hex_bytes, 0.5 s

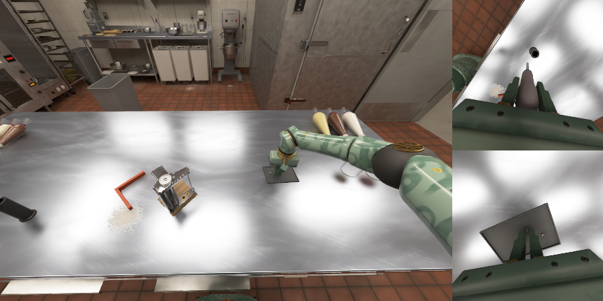R 241 565 429, 0 100 -1, -99 0 11, 9. L -717 258 239, 0 100 0, -49 1 87, 35. Base. Head 0 44. Camera 587, 0 70 72, 100 0 0

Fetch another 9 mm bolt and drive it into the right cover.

8047F984A800800800E96800800800800800800C5C800800800800800
